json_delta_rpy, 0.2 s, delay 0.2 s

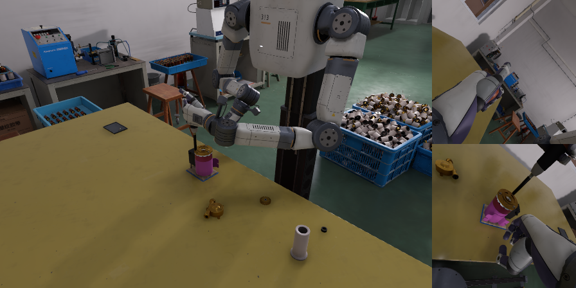R 271 -107 81, 0 0 -100, 94 -35 0, 5, tips 18 33 106, 18 61 108, 6 44 74, -10 40 66, -21 39 59. L 376 -164 295, -65 -75 8, -76 65 -9, 0, tips 66 -95 80, 22 -47 81, 5 -44 80, -12 -37 74, -29 -43 74. Base. Camera 1029 655 712, -59 -63 -50, -73 69 -2

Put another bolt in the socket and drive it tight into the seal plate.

{}
